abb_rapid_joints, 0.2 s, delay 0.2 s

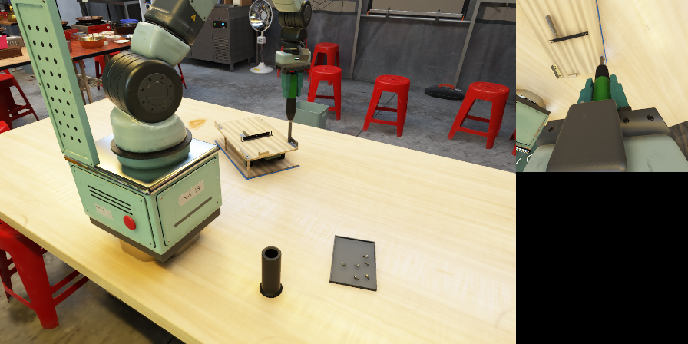R joints 16 37 13 97 -11 48 -56, 505 -91 238, 0 0 -100, 84 -54 0, 30. Camera -430 -567 579, 72 46 -51, 54 -84 -1
MoveAbsJ [16.1,36.7,13.1,96.6,-10.6,48.1,-56.1], vmax, fine, tool0;
g_MoveTo 30.0;

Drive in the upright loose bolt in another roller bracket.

MoveAbsJ [16.0,36.9,12.9,97.0,-10.8,47.2,-55.9], vmax, fine, tool0;
g_MoveTo 0.3;
